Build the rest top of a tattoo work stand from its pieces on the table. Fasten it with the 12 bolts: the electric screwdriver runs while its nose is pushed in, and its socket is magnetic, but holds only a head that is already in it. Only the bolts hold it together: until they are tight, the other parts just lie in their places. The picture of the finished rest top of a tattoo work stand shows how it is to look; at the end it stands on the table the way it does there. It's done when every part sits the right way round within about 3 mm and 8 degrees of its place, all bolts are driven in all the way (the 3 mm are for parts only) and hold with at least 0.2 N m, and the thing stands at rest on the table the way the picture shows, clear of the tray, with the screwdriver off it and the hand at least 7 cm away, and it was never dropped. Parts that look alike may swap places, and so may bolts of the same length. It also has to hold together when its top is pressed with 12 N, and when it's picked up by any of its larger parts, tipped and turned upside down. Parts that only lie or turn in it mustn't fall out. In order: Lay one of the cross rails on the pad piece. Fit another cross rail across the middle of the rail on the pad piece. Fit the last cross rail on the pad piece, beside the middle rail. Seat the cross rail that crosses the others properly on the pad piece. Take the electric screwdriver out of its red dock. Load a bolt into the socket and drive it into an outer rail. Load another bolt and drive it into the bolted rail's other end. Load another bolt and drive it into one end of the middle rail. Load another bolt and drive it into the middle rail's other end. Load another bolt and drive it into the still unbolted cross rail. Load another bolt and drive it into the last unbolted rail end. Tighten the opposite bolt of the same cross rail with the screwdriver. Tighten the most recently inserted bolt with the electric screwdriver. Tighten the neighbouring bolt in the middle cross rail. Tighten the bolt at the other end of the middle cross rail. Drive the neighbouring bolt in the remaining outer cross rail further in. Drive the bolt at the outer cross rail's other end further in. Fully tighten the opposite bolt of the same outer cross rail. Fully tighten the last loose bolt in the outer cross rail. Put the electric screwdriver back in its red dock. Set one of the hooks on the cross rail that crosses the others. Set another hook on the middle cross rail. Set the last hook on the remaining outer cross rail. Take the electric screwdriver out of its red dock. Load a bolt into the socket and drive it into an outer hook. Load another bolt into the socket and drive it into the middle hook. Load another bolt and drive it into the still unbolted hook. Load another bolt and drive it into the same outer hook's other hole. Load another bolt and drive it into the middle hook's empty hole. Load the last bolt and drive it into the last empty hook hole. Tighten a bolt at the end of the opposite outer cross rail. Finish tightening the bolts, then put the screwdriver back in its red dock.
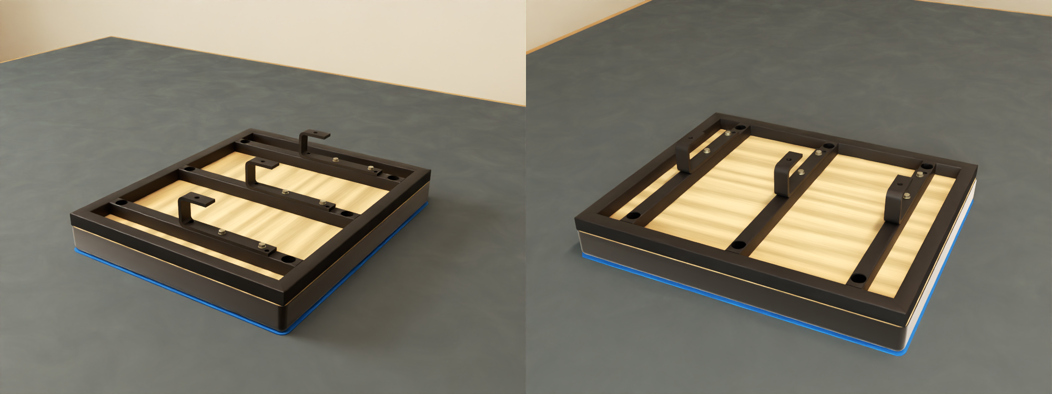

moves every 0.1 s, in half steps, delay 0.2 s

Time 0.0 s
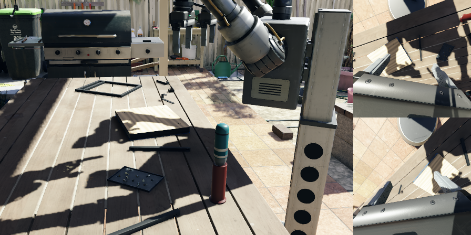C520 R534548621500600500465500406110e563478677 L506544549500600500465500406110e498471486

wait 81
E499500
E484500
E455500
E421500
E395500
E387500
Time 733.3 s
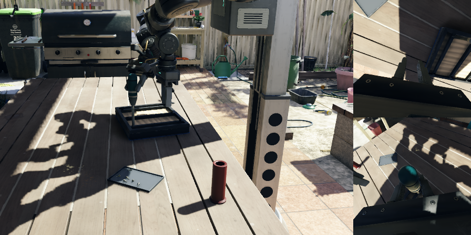C520 R458586566469563429408499540037e466528678 L493591540500600500465500594028e500497485

hold
hold
hold
R500500500500496500500
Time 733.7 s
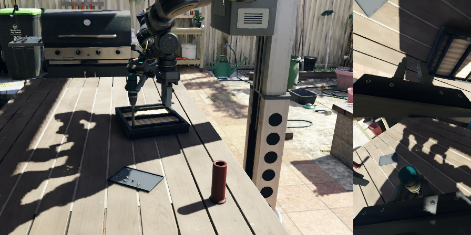C520 R458586566468563429408499540037e466528678 L493591540500600500465500594028e500497485

R500496500500488500500
R500494500500486500500
hold
hold
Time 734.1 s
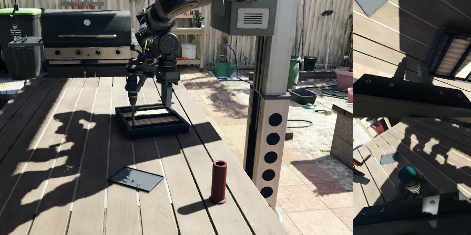C520 R458586566472563427406499535037e466528678 L493591540500600500465500594028e500497485

hold
hold
hold
R502500502
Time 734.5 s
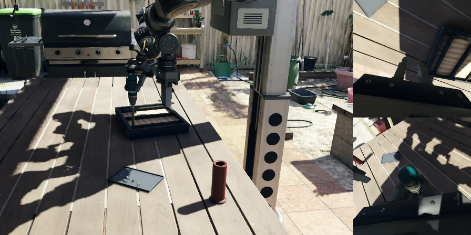C520 R458585566474563427406499533037e466527679 L493591540500600500465500594028e500497485

R502514502
R502514502
R500502502500502500500
R498490500
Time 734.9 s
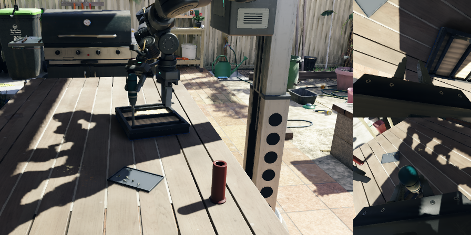C520 R458586566473563427406499533037e466528679 L493591540500600500465500594028e500497485

R498492500500502500500
R500494500500502500500
hold
hold
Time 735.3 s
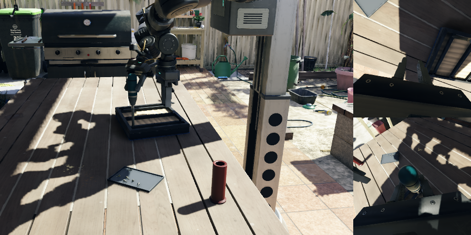C520 R458586566473563427406499535037e466527679 L492592540501600500465500594028e500497485

hold
hold
hold
R500506502
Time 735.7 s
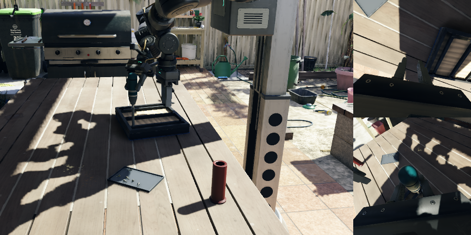C520 R458585566472563427406499535037e466527679 L493591540500600500465500594028e500497485

R502518502500502500500
R502516502
R502500502500502502500
R500488500500502500500
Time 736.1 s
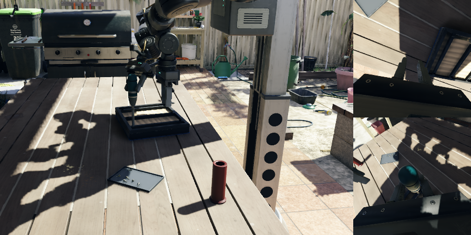C520 R458586566471563428407499536037e466528679 L493591540500600500465500594028e500497485

hold
hold
hold
hold
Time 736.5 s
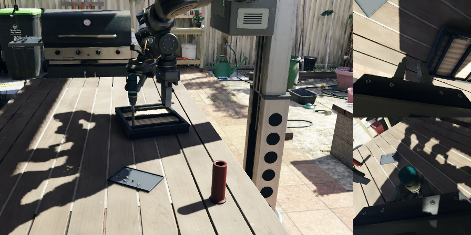C520 R458586566471563428407499536037e466528678 L492592540501600500465500594028e500497485

hold
hold
hold
R500500502
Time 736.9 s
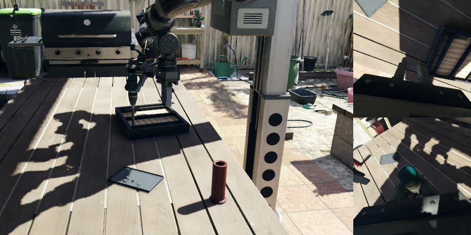C520 R458585566471563428407499537037e466528678 L493591540500600500465500594028e500497485

R502510502500502500500
R502512502
R502500502500502502500
R500488500500502500500
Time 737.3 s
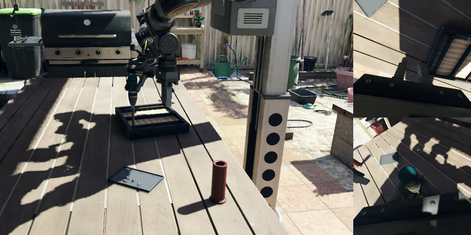C520 R458586566470563428407499538037e466528678 L493591540500600500465500594028e500497485

R498490500
R498490500500502500500
R502494502
hold
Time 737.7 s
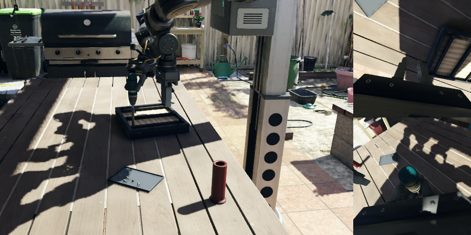C520 R458585566469563429408499539037e466528678 L492592540500600500465500594028e500497485

hold
hold
hold
R500502500
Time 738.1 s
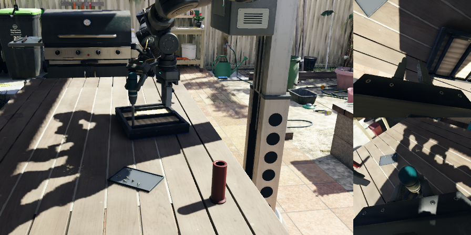C520 R458585566469563429408498539037e466528678 L493591540500600500465500594028e500497485

R502516502
R502522502500502500500
R500506502
R500490500500502500500
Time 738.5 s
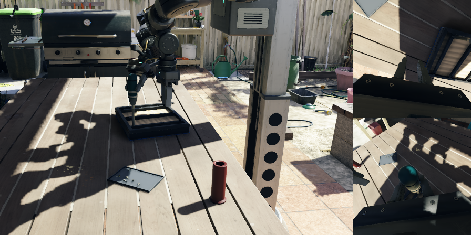C520 R458586566469563429408498539037e467529678 L493591540500600500465500594028e500497485

R498490500
R500494500500502500500
R500494502500502500500
hold
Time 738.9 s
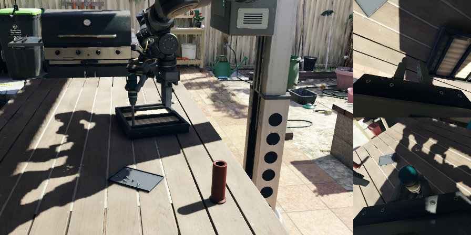C520 R458586566468563429408499540037e466528678 L492592540500600500465500594028e500497485

hold
hold
hold
R500504500
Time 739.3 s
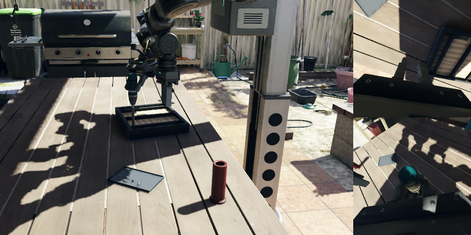C520 R458585566468563429409499541037e466528678 L493591540500600500465500594028e500497485

R502514502
R502518502500502500500
R500504502
R500490502500502500500
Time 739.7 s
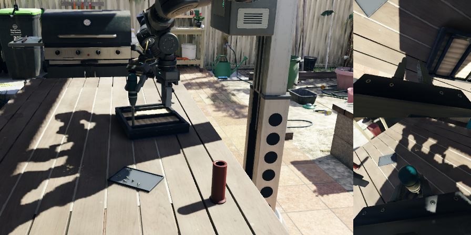C520 R458586566467563429409499541037e467529678 L493591540500600500465500594028e500497485

R498490500502502500500
R500494500
R500494502500502500500
R502494502
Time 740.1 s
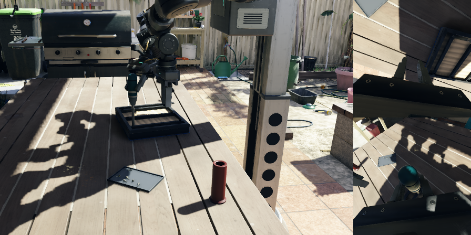C520 R458586566467563430409499542037e467529677 L492592540501600500465500594028e500497485

hold
hold
hold
R500502500
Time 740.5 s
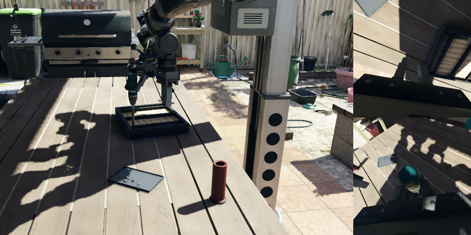C520 R458585566466563430410499543037e467529677 L493591540500600500465500594028e500497485

R502514502
R502520502
R502504502500502502500
R500490500
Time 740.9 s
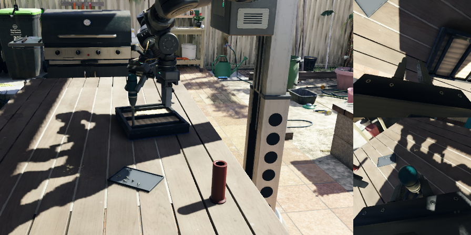C520 R458586566466563430410499543037e467529677 L493591540500600500465500594028e500497485

R498490500
R498494500500502498500
R500494502500502500500
hold
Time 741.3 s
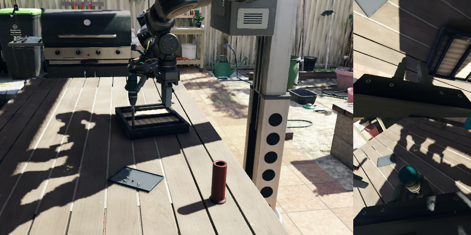C520 R458586566465563431410499544037e467529677 L492592539501600500465500594028e500497485

hold
hold
hold
R500504500
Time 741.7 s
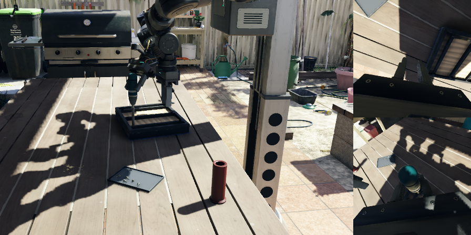C520 R458585566465563431410499545037e467529677 L493591540500600500465500594028e500497485

R500514502
R500520502500502500500
R500504502
R500490500500502500500
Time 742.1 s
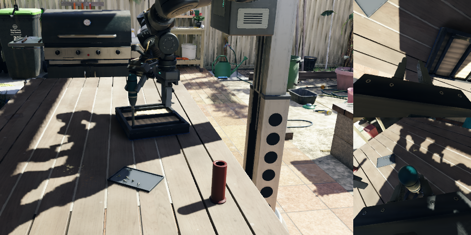C520 R458586566465563431410499545037e467530677 L493591540500600500465500594028e500497485

R498490500502502500500
hold
hold
hold
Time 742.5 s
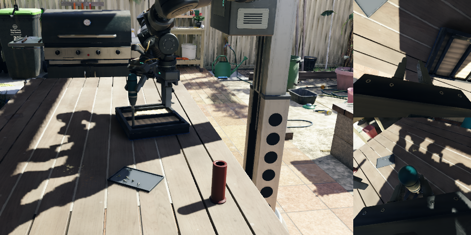C520 R458586566464563432411499546037e467530677 L492592540501600500465500594028e500497485

R502494502
hold
hold
R502498502500496500500
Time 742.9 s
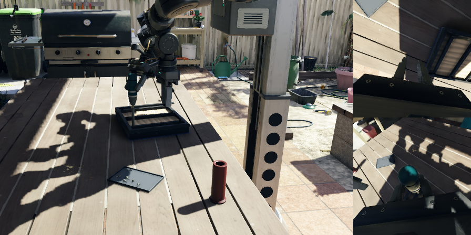C520 R458585566463563432411499546037e467530677 L493591540500600500465500594028e500497485

R502498502500480500500
R504498502500472500500
R502498502498480500500
hold
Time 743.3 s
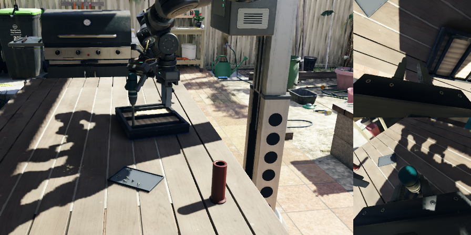C520 R458585566471563428407499537037e466528678 L493591540500600500465500594028e500497485

hold
R500498500
hold
R500504500
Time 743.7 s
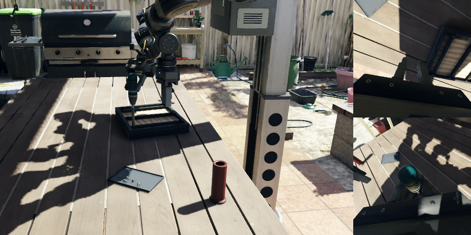C520 R458585566473563427406499534037e466528679 L493591540500600500465500594028e500497485

R500516500
R502518502500502500500
R502504500
R500490500
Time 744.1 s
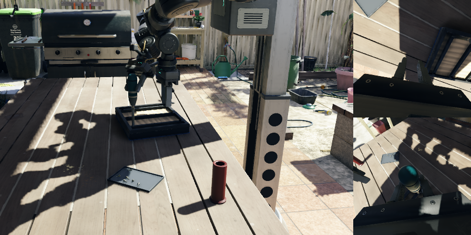C520 R458586566473563427406499534036e466529679 L493591540500600500465500594028e500497485

R500490500500502500500
hold
hold
hold
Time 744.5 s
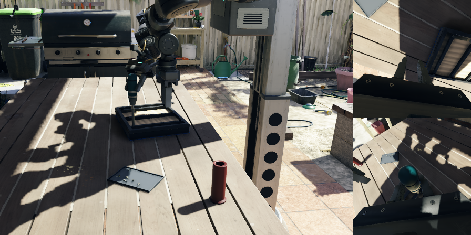C520 R458586566472563428407499535036e466528679 L492592540500600500465500594028e500497485

hold
hold
hold
R500506502
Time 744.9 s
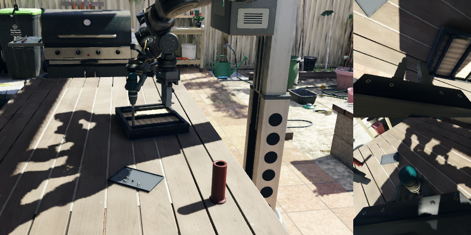C520 R458585566471563427407499536036e466528679 L493591540500600500465500594028e500497485

R500518502500502500500
R500518502
R500500502
R500490500500502500500
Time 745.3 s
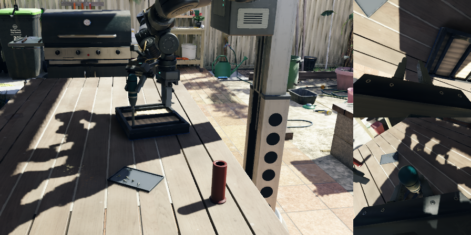C520 R458586566471563428407499536036e467529679 L493591540500600500465500594028e500497485

R500492500
R500494500
hold
hold
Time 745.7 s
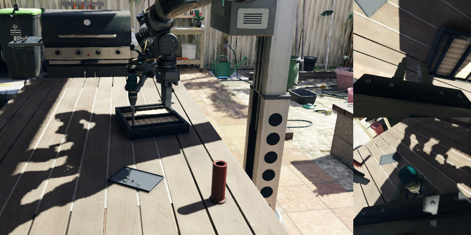C520 R458586566470563428407499537036e467529679 L492592540501600500465500594028e500497485

hold
hold
hold
R500504502500502500500
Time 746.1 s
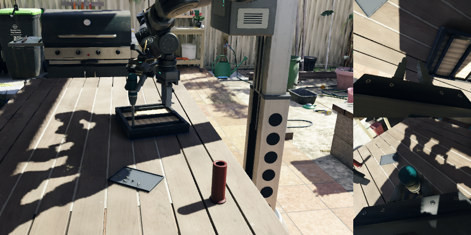C520 R458585566470563428407499537036e466529679 L493591540500600500465500594028e500497485

R500518502
R502518500
R502500500500502502500
R500488500e494488496
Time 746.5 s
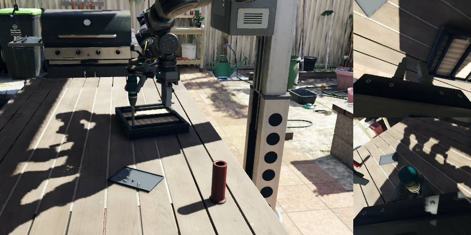C520 R458587566470563428408499538036e467530679 L493591540500600500465500594028e500497485

R498492500
R498494500500502500500
hold
R502494502
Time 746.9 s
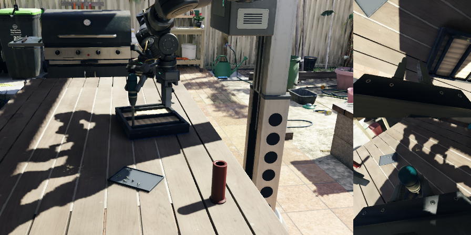C520 R458586566469563429408499539036e466528678 L492592540500600500465500594028e500497485

hold
hold
hold
R500504502
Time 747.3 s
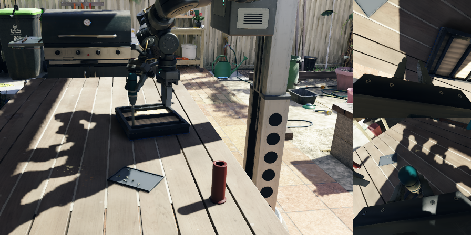C520 R458585566468563429408499540036e466528678 L493591540500600500465500594028e500497485

R500516502
R500518502500502500500
R500500502
R500488500
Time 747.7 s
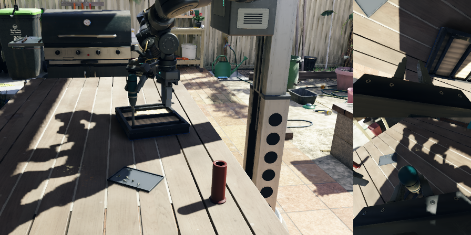C520 R458586566468563429408499540036e467529678 L493591540500600500465500594028e500497485

R500490500502502500500
hold
hold
hold
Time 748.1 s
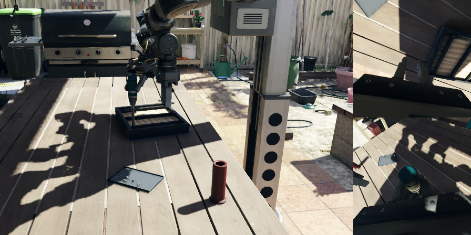C520 R458586566468563430409499541036e466529678 L492592539501600500465500594028e500497485

hold
hold
hold
R500504500
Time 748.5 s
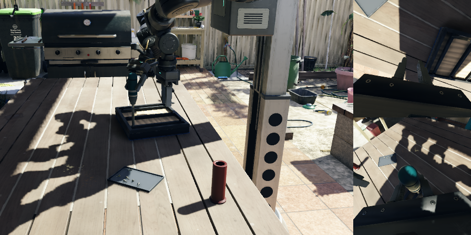C520 R458585566467563430409498541036e466528678 L493591540500600500465500594028e500497485

R502516502500502500500
R502520504
R500502504
R500490502500502500500
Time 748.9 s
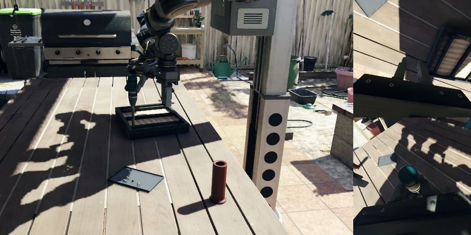C520 R458586566467563430409499542036e467529678 L493591540500600500465500594028e500497485

R498490500
R500492500502502500500
hold
R502494502
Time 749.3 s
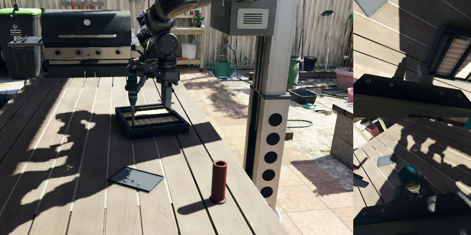C520 R458586566466563430410499543036e467529677 L492592540501600500465500594028e500497485

hold
hold
hold
R500502502
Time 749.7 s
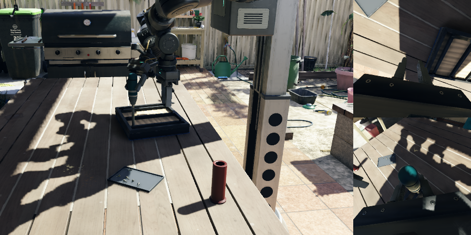C520 R458585566466563430410499543036e467529677 L493591540500600500465500594028e500497485

R502516502500502500500
R502520502
R500504502
R498488502500502500500
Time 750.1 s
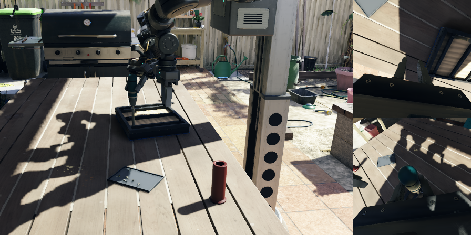C520 R458587566465563430410499544036e467530677 L493591540500600500465500594028e500497485

R498490500
R500494500502502500500
hold
hold
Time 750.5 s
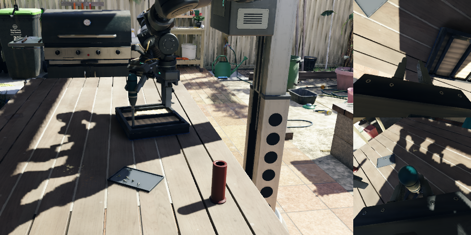C520 R458586566465563431411499545036e467530677 L492592540501600500465500594028e500497485

hold
hold
hold
R500502500
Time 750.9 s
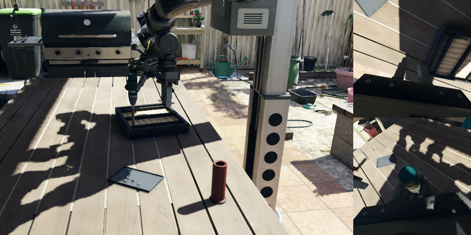C520 R458585566464563431411499545036e467530677 L493591540500600500465500594028e500497485

R500514500500502500500
R500520502
R500504502
R500490502500502500500
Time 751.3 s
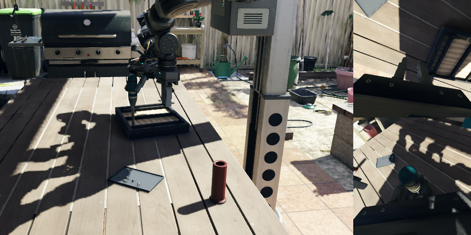C520 R458587566464563431411499546036e468531677 L493591540500600500465500594028e500497485

R498488500
hold
hold
hold
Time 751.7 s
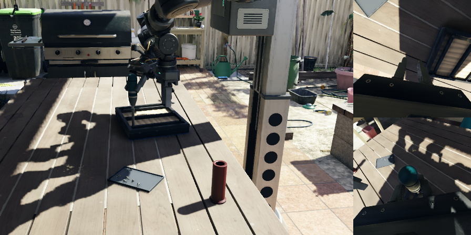C520 R458586566463563432412499547036e467530677 L492592540501600500465500594028e500497485

hold
hold
hold
hold
